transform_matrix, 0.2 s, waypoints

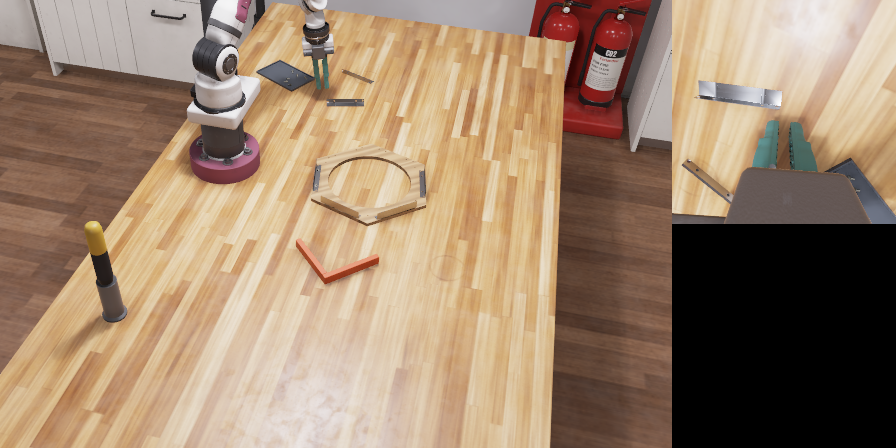R 156 342 55, 10 4 -99, -95 -29 -11, 10. Camera 603 -1361 1107, -17 73 -66, 97 25 2
matrix: 0.290 -0.952 0.103 0.156 -0.957 -0.287 0.040 0.342 -0.009 -0.110 -0.994 0.055; gripper: 0.010

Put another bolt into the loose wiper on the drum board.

matrix: 0.306 -0.948 0.086 0.115 -0.951 -0.300 0.074 0.381 -0.045 -0.105 -0.994 0.053
